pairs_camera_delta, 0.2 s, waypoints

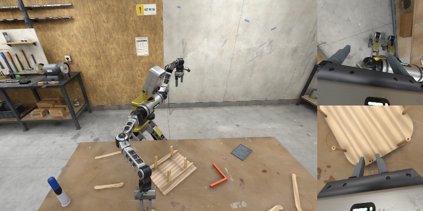R -69 574 826, 3 100 1, -100 3 2, 32. L 201 -216 1466, 4 86 50, -50 45 -74, 110. Base. Camera 944, -4 -86 -51

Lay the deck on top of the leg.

R: position x=-5 y=-4 z=+7 grip=-32 | L: position x=+0 y=+0 z=+0 | base forward=+0 left=+0 turn_left=+0.0
